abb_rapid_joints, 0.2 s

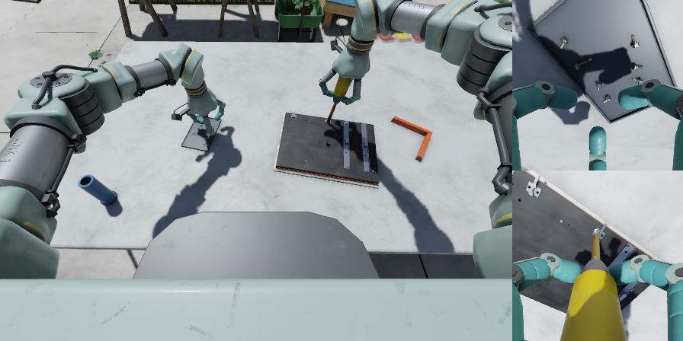R joints 95 25 -112 53 -102 92 -85, 645 -255 898, -1 0 -100, -13 -99 0, 28, tips 0 -25 132, 18 10 132, -18 10 132. L joints 79 22 -96 61 -118 83 90, 628 155 793, 7 -8 -99, 28 96 -6, 43, tips 0 30 133, 26 -15 133, -26 -15 133. Torso joints 349. Base. Head 0 59. Camera 95 0 1368, 52 0 -86, 0 -100 0
T_ROB_R: MoveAbsJ [94.8,25.1,-111.5,53.3,-102.3,92.4,-84.8], vmax, fine, tool0;
T_ROB_R: g_MoveTo 27.8;
T_ROB_R: Set_thumb [0.0,-24.9,131.6];
T_ROB_R: Set_index [17.6,10.3,131.8];
T_ROB_R: Set_middle [-17.6,10.2,132.3];
T_ROB_L: MoveAbsJ [78.6,21.9,-95.9,61.2,-117.8,82.9,89.9], vmax, fine, tool0;
T_ROB_L: g_MoveTo 43.4;
T_ROB_L: Set_thumb [0.0,30.0,132.7];
T_ROB_L: Set_index [25.7,-14.8,132.7];
T_ROB_L: Set_middle [-25.6,-14.7,132.9];
Set_torso [349.3];
Set_base [0.0,0.0,0.0];
Set_head [0.0,58.5];

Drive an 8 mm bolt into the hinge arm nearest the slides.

T_ROB_R: MoveAbsJ [95.2,24.7,-113.1,53.2,-101.3,91.4,-113.3], vmax, fine, tool0;
T_ROB_R: g_MoveTo 13.0;
T_ROB_R: Set_thumb [1.0,-3.9,117.6];
T_ROB_R: Set_index [-8.3,-7.8,105.8];
T_ROB_R: Set_middle [4.6,-3.5,114.2];
T_ROB_L: MoveAbsJ [78.5,21.8,-95.9,61.1,-117.8,82.9,89.8], vmax, fine, tool0;
T_ROB_L: g_MoveTo 43.7;
T_ROB_L: Set_thumb [0.0,30.2,132.7];
T_ROB_L: Set_index [25.8,-14.7,132.6];
T_ROB_L: Set_middle [-25.7,-14.7,132.8];
Set_base [0.0,-0.1,0.0];
